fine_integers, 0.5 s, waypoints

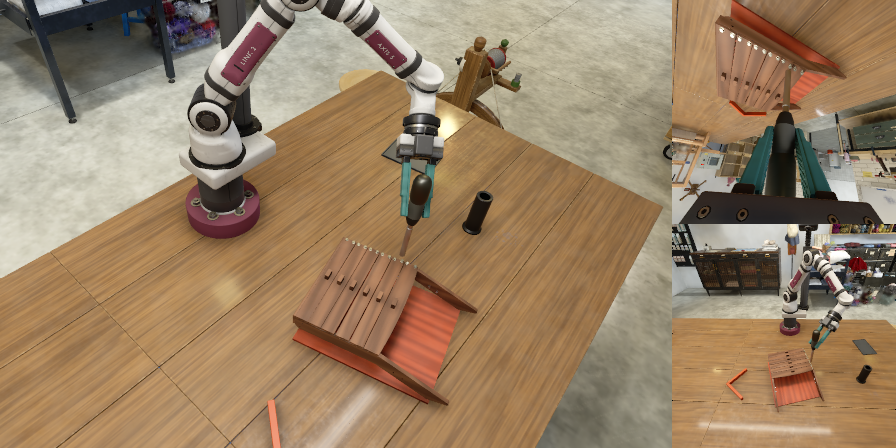R 423 121 224, 46 -57 -68, 77 64 -1, 29. Camera 682 -484 829, -41 56 -72, 75 65 8
42272,12118,22368,9992,21407,-4469,2905

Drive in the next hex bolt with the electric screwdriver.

42698,11856,22569,10095,21732,-4199,4
